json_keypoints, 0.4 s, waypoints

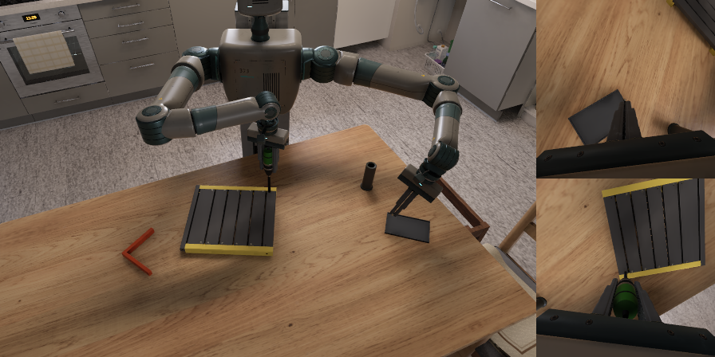R 425 41 159, -1 0 -100, -34 -94 0, 37. L 547 478 73, 6 -37 -93, -61 -75 26, 2. Base. Camera 1431 92 1114, -70 -4 -71, -4 100 -2
{"right": {"points": [425.9, 41.2, 279.2, 434.6, 67.9, 159.2, 415.2, 14.7, 159.3]}, "left": {"points": [539.8, 521.5, 184.2, 540.3, 469.5, 75.5, 553.5, 485.8, 69.9]}, "base": [0.0, 0.0, 0.000]}

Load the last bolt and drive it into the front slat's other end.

{"right": {"points": [425.9, 40.9, 275.4, 433.0, 63.1, 155.4, 417.0, 19.2, 155.4]}, "left": {"points": [540.2, 442.6, 179.5, 538.6, 350.9, 101.4, 555.6, 358.8, 94.4]}}
